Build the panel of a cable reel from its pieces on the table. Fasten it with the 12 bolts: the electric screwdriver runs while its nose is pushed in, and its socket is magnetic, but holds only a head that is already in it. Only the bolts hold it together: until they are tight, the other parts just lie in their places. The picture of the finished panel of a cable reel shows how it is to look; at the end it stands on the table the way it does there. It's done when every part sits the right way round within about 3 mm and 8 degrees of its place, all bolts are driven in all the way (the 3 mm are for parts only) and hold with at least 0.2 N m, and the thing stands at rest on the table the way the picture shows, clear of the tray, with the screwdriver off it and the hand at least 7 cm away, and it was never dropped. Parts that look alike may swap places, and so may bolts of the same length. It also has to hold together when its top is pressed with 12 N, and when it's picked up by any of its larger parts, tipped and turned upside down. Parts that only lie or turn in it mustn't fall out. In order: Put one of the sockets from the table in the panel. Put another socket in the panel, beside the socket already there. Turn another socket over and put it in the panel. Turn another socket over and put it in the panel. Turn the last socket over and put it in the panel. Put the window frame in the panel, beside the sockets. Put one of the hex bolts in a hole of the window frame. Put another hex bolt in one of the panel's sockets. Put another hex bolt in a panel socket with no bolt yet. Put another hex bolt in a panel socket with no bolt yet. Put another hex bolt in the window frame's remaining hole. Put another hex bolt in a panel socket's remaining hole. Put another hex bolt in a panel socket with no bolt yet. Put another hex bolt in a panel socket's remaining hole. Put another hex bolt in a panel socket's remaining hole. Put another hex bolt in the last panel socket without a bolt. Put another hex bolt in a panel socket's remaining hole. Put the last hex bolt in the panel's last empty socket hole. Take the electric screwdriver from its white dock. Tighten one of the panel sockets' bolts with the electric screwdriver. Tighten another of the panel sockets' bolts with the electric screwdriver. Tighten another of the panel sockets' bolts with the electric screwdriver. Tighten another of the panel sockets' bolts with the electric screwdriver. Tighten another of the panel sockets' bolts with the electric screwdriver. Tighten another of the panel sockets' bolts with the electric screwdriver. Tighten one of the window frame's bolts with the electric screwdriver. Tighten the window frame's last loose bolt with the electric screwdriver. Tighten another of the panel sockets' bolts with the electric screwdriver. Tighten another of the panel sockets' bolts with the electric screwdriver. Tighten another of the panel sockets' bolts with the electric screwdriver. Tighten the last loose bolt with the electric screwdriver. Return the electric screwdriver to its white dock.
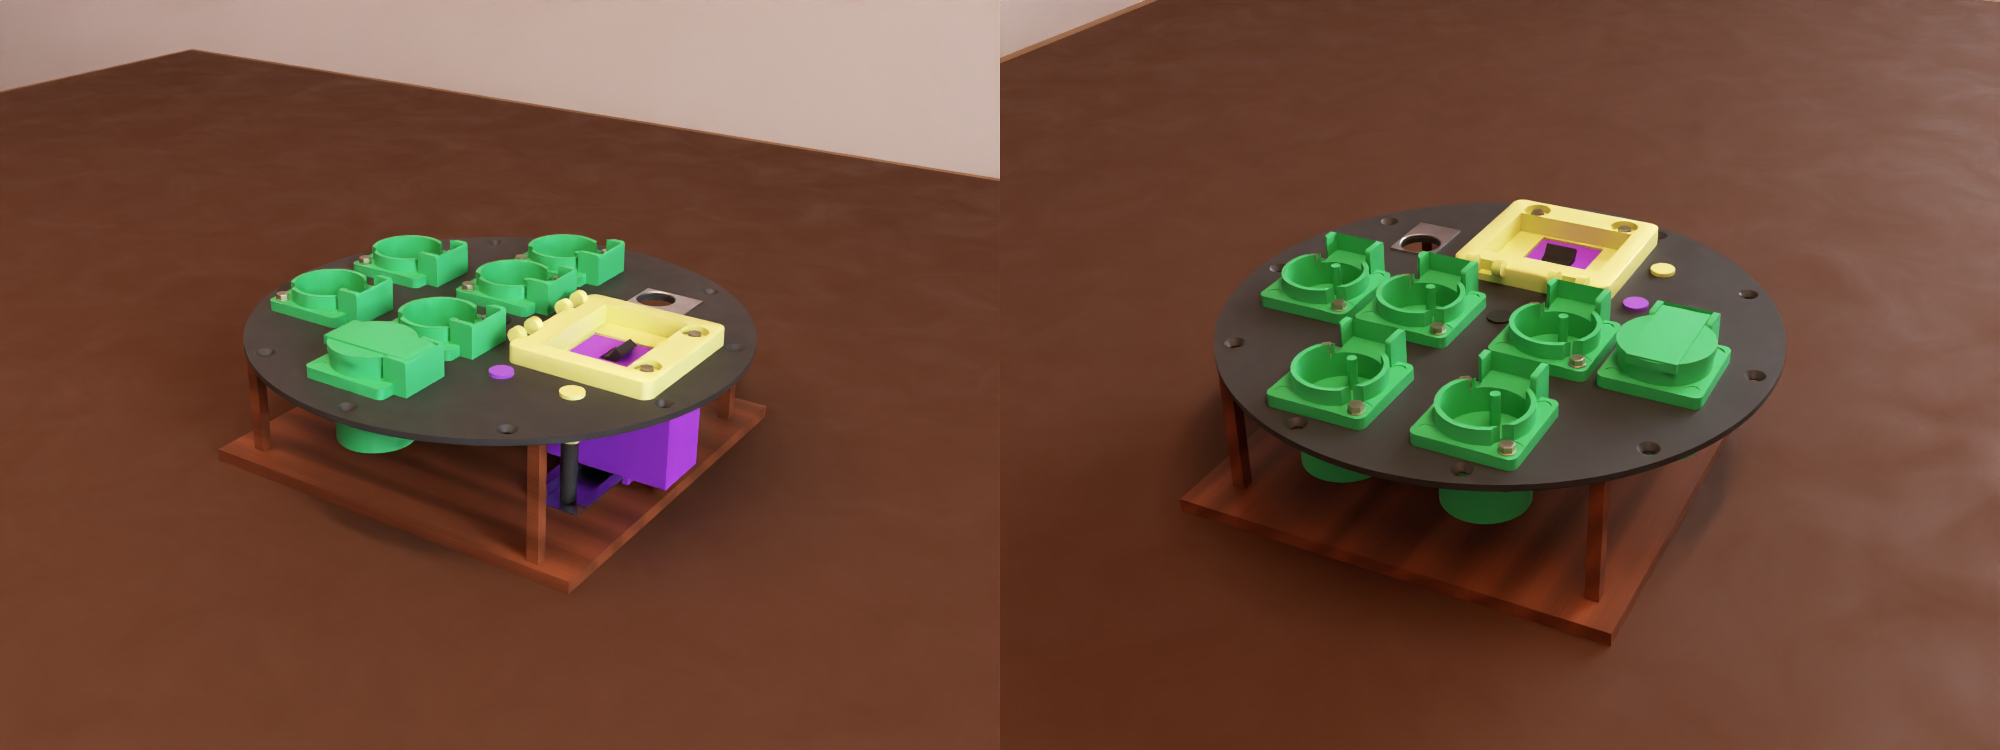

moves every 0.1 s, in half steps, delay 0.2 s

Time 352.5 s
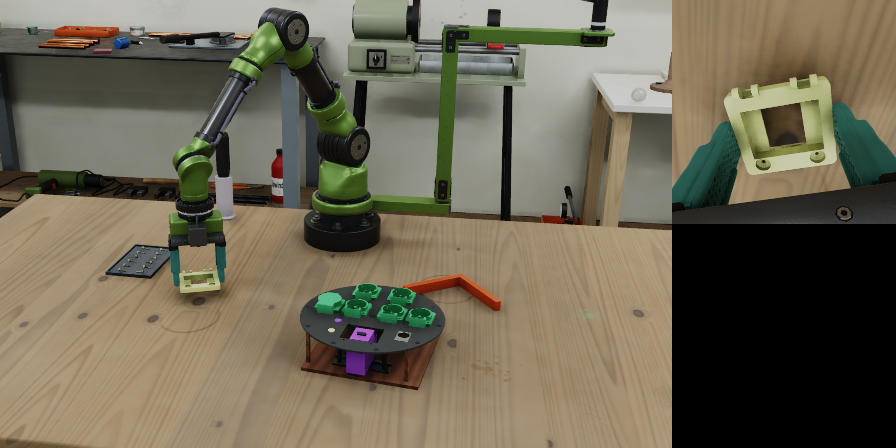C521 R435669615500600500598500522072e474558654

R567456441503512499500
R573468435502514501500
R574478431500518500500
R575482429500518500500
R575484429502516501500
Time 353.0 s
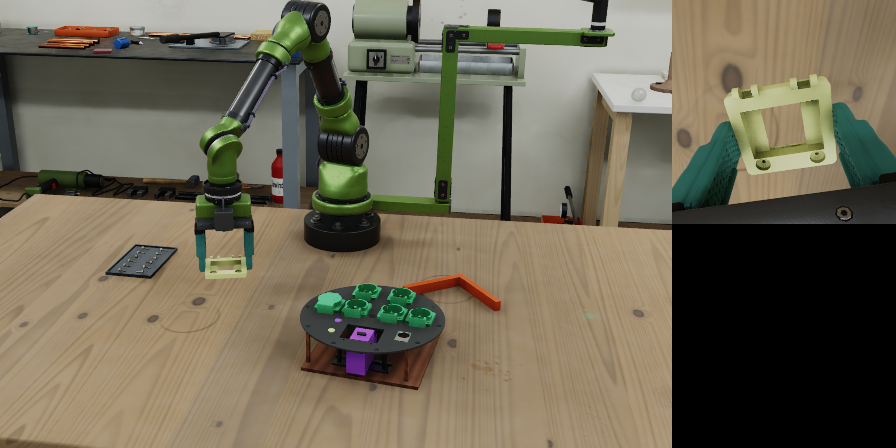C521 R452656600499600501599501511072e485554654

R576482432502516501500
R576480432500516500500
R576480432500516500500
R576482432502516501500
R579482430502518501500
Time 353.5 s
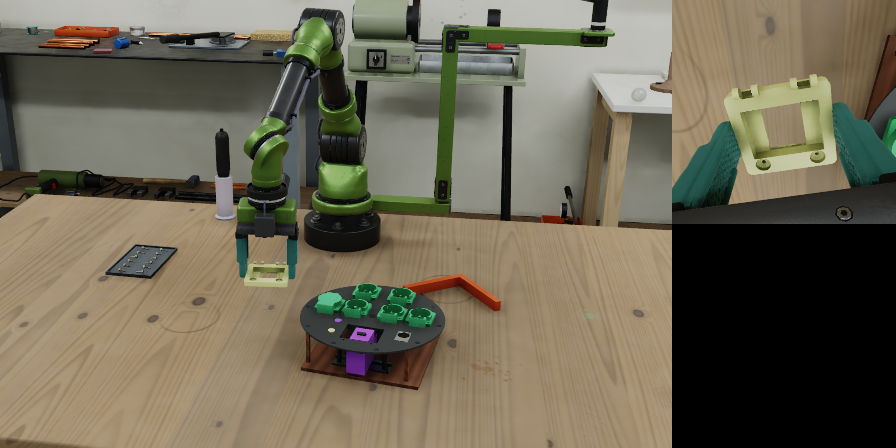C521 R472651581499600503600501495072e492557646

R579482430500518500500
R574484431500516500500
R572490431500514500500
R573498429500514500500
R572508432500514500500
